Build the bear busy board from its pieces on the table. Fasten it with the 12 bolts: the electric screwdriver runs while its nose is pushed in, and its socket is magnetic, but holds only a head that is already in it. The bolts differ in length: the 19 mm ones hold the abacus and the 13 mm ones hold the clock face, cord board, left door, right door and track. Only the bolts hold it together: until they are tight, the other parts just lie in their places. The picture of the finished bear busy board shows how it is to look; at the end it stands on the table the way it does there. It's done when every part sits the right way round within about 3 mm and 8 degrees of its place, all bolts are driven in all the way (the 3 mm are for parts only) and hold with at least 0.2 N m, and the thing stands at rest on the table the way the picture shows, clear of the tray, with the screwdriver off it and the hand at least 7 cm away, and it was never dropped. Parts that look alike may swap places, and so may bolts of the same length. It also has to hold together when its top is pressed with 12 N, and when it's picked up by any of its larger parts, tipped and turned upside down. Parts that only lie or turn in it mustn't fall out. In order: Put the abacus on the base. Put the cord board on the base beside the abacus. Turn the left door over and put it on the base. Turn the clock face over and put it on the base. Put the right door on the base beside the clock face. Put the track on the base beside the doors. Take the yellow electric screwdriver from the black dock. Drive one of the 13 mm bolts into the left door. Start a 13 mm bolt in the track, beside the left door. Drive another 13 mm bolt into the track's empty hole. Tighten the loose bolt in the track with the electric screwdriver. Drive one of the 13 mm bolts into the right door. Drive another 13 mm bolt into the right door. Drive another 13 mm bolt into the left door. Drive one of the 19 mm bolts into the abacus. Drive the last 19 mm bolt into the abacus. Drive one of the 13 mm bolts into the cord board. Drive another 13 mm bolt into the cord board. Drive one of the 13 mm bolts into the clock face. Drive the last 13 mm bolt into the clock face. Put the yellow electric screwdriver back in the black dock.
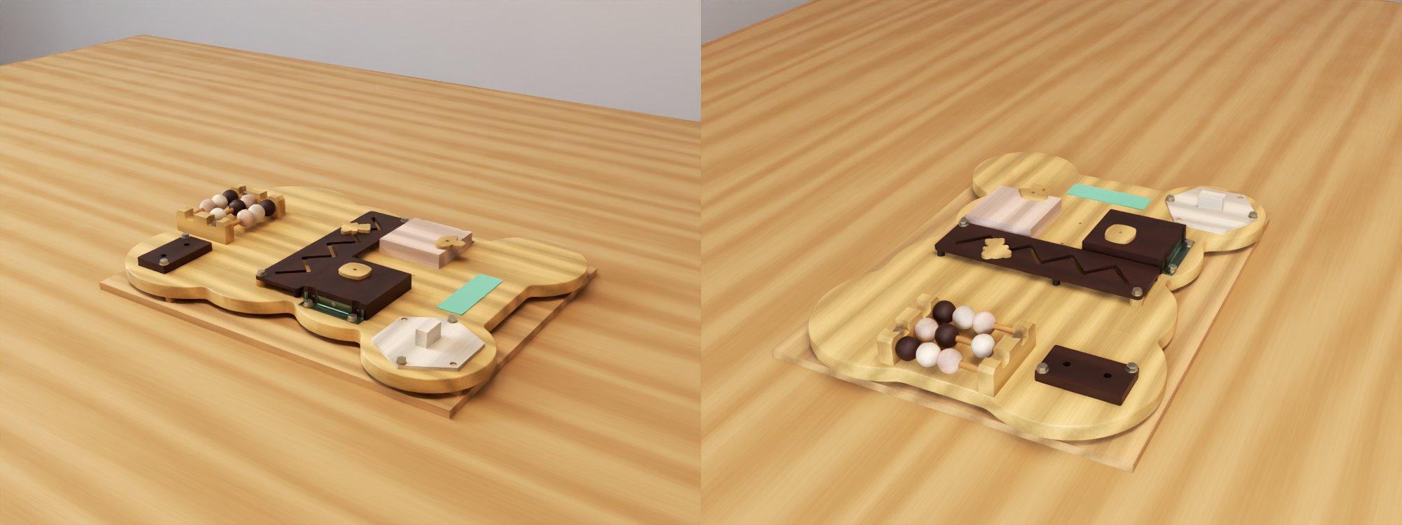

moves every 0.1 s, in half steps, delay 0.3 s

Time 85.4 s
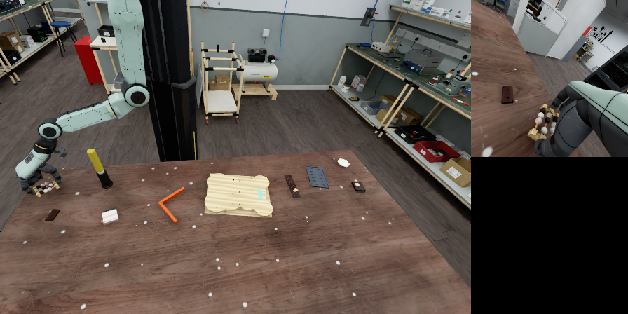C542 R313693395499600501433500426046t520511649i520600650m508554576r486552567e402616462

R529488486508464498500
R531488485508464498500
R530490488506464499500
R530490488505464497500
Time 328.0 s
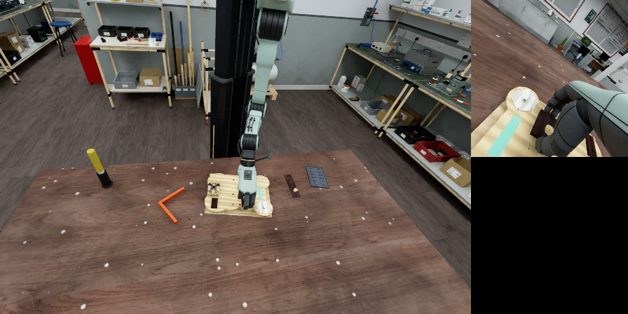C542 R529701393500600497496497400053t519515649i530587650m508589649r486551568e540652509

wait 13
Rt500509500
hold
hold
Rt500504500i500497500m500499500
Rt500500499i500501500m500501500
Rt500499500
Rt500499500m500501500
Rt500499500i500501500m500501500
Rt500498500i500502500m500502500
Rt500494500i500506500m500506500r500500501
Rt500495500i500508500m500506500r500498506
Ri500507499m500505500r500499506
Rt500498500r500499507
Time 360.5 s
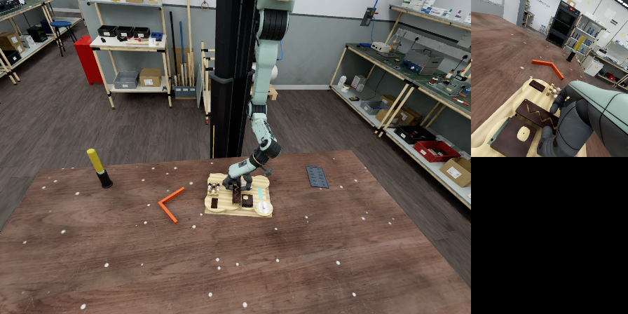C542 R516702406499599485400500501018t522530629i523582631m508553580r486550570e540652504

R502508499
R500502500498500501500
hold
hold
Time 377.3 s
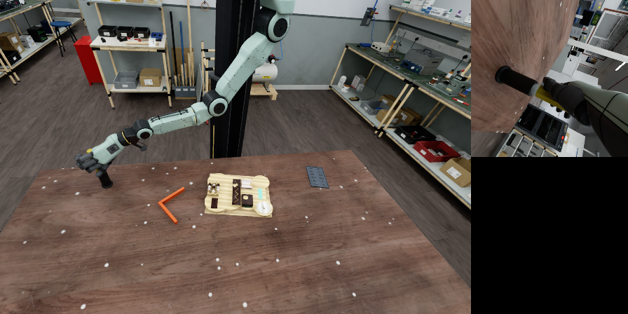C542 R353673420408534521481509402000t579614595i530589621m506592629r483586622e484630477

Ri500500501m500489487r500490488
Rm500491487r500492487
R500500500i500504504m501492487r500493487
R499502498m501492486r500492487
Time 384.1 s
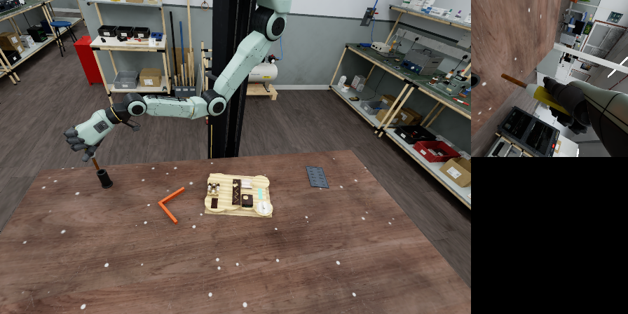C542 R361638401406534509494509401000t579615595i529559604m507550588r484546578e482628476

R508498493m500501496 B467499548
R492498507499500498500m500501496r499501496 B472499541
R477500520500504500500 B480499530
R462498530500508500500i500498497 B489500516
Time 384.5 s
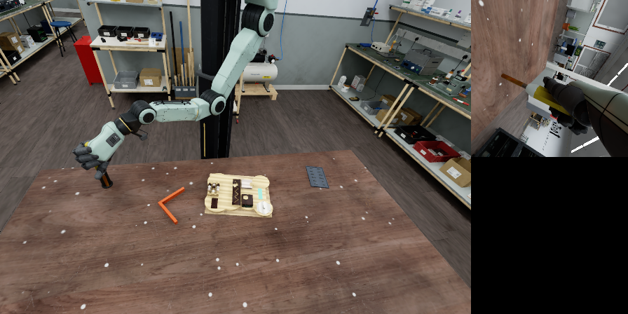C542 R377638381407534490514509401000t579615595i529558603m507549587r485546577e481629478

R449498540499510498500m500501496 B500500504
R451496539499508498500i500498496 B513500501
R469498526502506499500m499501495r500502496 B526500502
R495496507 B538500504
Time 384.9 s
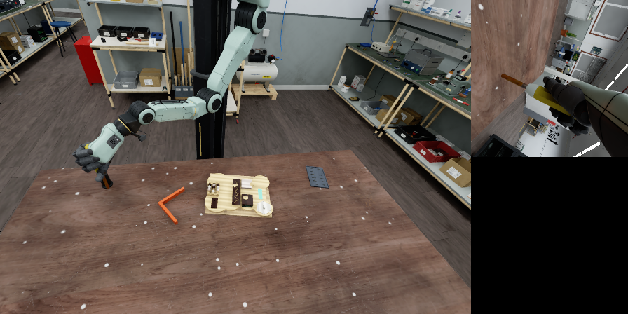C542 R372638383407534489515508401000t579615595i529558603m507548587r485545576e476628481

B546500505
R511496494m500501495 B550500506
R505498497r499502496 B550500506
R501498502 B546500505
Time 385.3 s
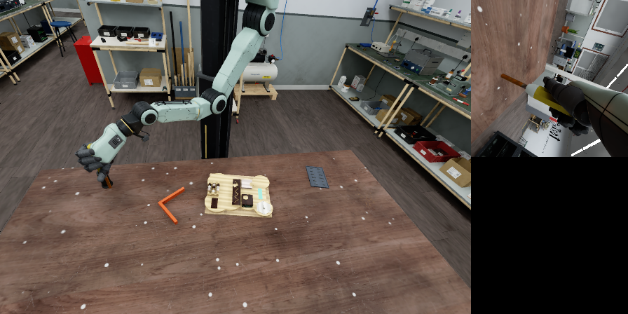C542 R383638378407534491513509401000t579615595i528557602m507548586r485545575e488628474

R497498504i500499496 B538500504
R494498506r500502496 B527500503
R492498507m500501495 B514500502
R489500509i500499497
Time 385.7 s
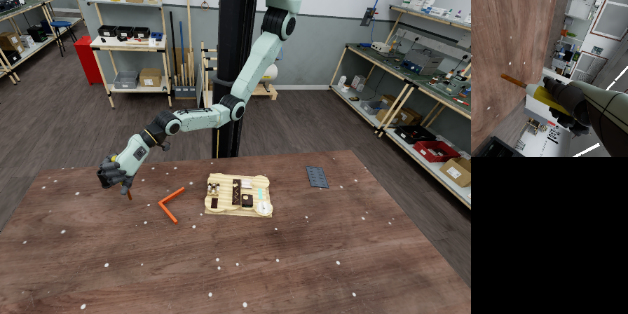C542 R405638367407534490514509401000t579615595i528557602m507547585r485544575e508628465

R487500509499502498500
R492498507i500499497r499502496
R501496502
hold
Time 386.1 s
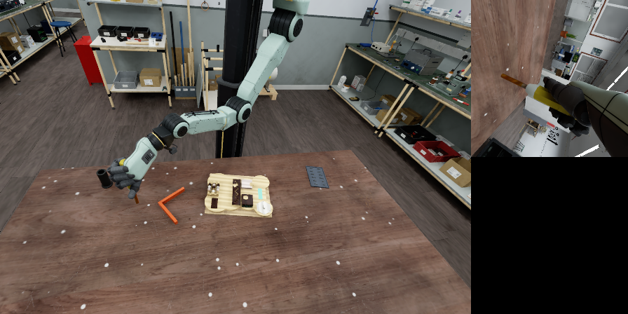C542 R407639366407534490514509401000t579615595i528556602m507547585r485544574e511628463

Ri500499497
hold
hold
hold
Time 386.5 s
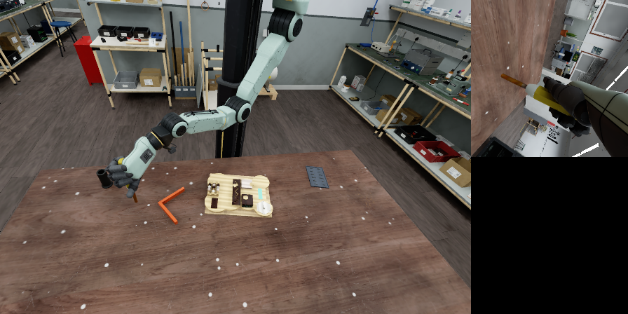C542 R407638366406534490514509401000t579615595i528556601m507546584r485543574e511628463

hold
hold
R506498503
R521502509502496499500
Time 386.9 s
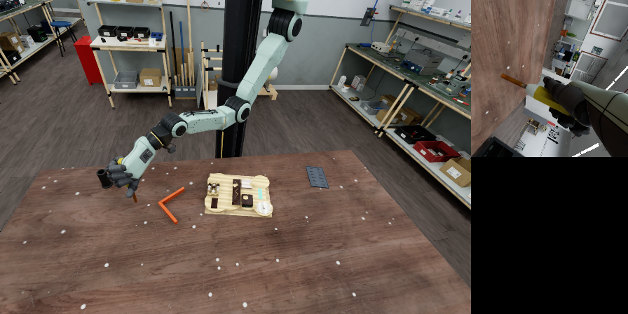C542 R406638366406534490514509401000t579615595i528556601m507546584r485543574e510628464

R542506514507490501500i500499496
R565512519510484501500
R581514524511482503500
R592518527513480502500
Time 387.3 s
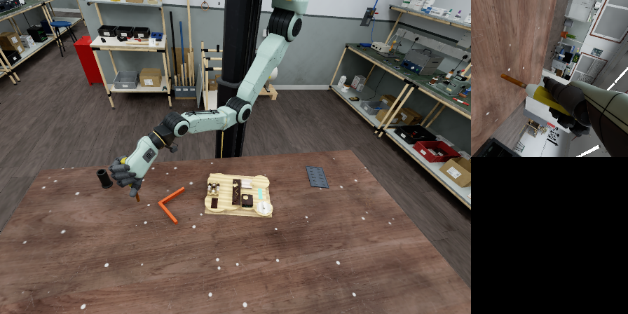C542 R411639368407534487517511402000t579615595i528556601m507546584r485543574e513631466

R597518527513478502500i500499497
R597520527513478502500
R597520527515478503500
R598518528515478503500
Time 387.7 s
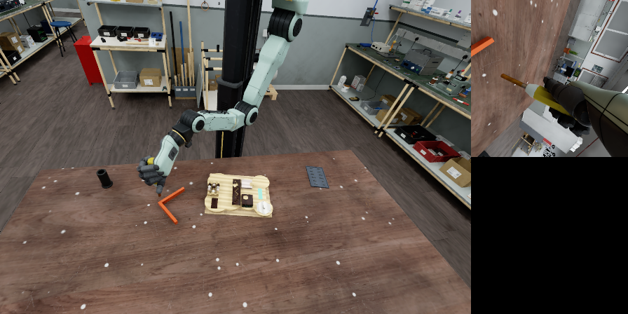C542 R431643373409533476532521408000t579615595i528555601m507546584r485543574e524640476

R600518527514478501500
R597520527514480501500
R596520525515478503500
R594518526515478503500
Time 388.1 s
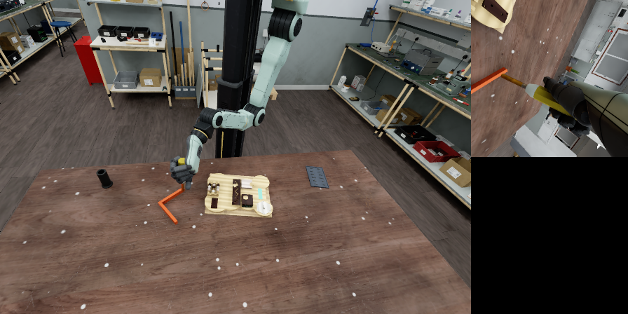C542 R453647378413534464547532417000t579615595i528555601m507546584r485543574e535646485

R594518526514478501500
R595520528514478501500
R595520528515478503500
R596520525515478503500
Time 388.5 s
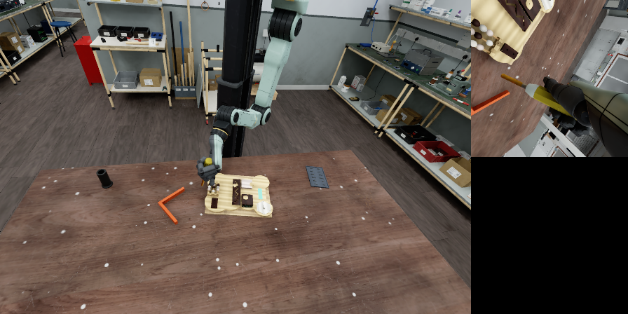C542 R475651383419536453559541430000t579615595i528555601m507546584r485543574e544650495

R598520524514478501500
R597520527514478501500
R598520528515478503500
R598518528515476503500
